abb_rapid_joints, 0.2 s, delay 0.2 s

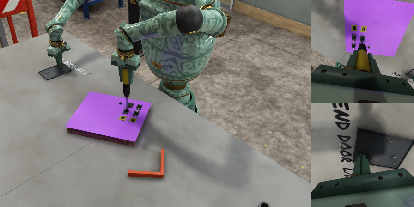R joints 64 76 -84 92 -120 73 -114, 412 -488 15, 0 0 -100, 93 37 0, 2. L joints 125 19 -121 113 127 -72 127, 410 66 197, -1 0 -100, 40 -91 0, 30. Torso joints 298. Base. Camera 1139 922 972, -57 -53 -63, -71 71 4
T_ROB_R: MoveAbsJ [63.8,76.5,-83.7,92.2,-120.4,73.5,-114.3], vmax, fine, tool0;
T_ROB_R: g_MoveTo 1.6;
T_ROB_L: MoveAbsJ [125.2,18.6,-121.3,113.3,127.1,-71.8,126.9], vmax, fine, tool0;
T_ROB_L: g_MoveTo 29.8;
Set_torso [297.9];
Set_base [0.0,0.0,0.0];

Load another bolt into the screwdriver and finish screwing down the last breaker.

T_ROB_R: MoveAbsJ [63.7,76.5,-83.7,92.2,-120.4,73.3,-114.3], vmax, fine, tool0;
T_ROB_R: g_MoveTo 0.0;
T_ROB_L: MoveAbsJ [125.2,18.7,-121.4,113.8,126.7,-71.5,127.2], vmax, fine, tool0;
T_ROB_L: g_MoveTo 20.0;
Set_base [0.0,-0.1,0.0];
